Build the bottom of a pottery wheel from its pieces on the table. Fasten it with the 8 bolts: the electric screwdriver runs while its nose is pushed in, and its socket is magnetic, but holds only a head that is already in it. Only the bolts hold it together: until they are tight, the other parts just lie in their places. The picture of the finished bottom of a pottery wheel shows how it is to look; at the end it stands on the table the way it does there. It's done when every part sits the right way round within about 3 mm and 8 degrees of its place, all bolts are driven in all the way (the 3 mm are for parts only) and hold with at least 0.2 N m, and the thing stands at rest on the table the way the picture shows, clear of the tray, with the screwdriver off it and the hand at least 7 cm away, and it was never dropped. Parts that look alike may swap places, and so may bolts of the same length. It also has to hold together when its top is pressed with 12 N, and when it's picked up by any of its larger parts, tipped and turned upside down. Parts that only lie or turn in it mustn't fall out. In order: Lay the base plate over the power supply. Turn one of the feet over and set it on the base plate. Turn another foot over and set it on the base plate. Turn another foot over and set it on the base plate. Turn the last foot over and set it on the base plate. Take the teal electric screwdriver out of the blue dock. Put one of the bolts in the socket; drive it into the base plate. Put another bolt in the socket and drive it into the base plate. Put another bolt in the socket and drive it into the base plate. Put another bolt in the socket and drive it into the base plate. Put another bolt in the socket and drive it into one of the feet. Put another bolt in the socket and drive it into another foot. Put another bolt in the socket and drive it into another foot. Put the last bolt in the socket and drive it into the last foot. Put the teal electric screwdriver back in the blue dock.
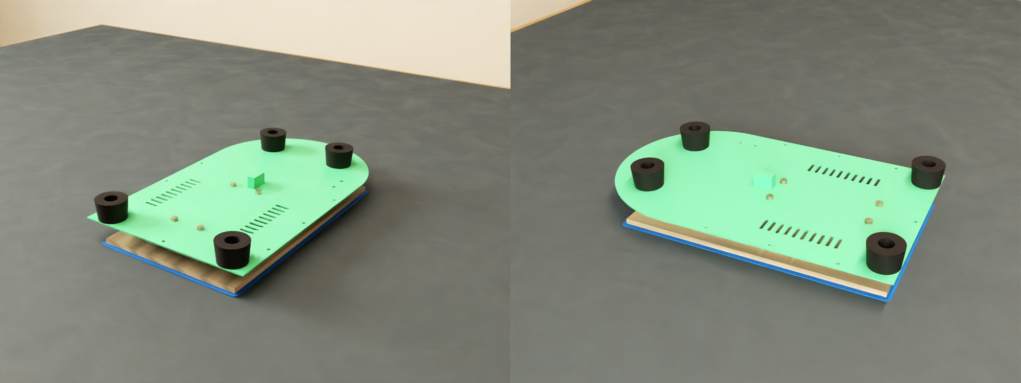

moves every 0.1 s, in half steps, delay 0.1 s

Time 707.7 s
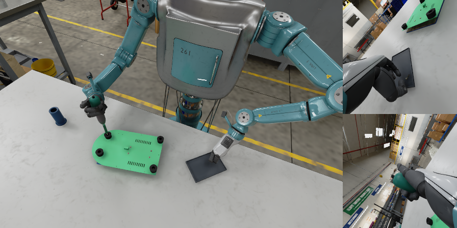C550 R455620355584458465462501407000t565596578i521530575m505530561e450638460 L560678341500600499566501575004t517467607i518439608m506457574e630583343

R498512501
R500510500
R500506500
R500504500
R500502500
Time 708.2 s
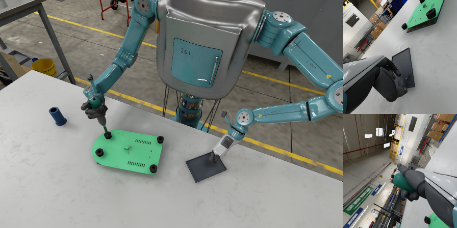C550 R454622355584458465462501407000t565596578i521530575m505530561e451638459 L560678341500600499566501575004t517467607i518439608m506457574e630583343

R502502499
hold
R500502500
hold
R500502500
